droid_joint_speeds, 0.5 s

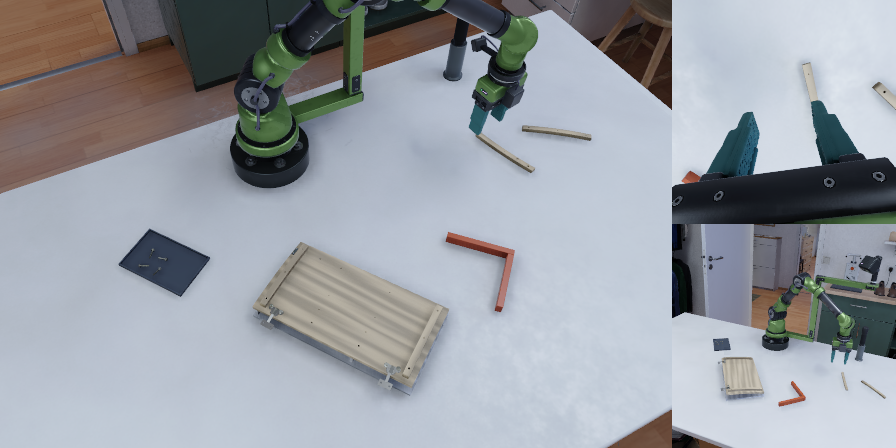R joints -53 34 15 89 -26 72 38, 190 418 102, -7 -2 -100, -20 98 -1, 55. Camera 854 -260 967, -53 26 -81, 45 90 0

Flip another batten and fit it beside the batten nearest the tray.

[-0.05, 0.21, 0.18, -0.17, -0.16, 0.02, 0.06, 0.39]
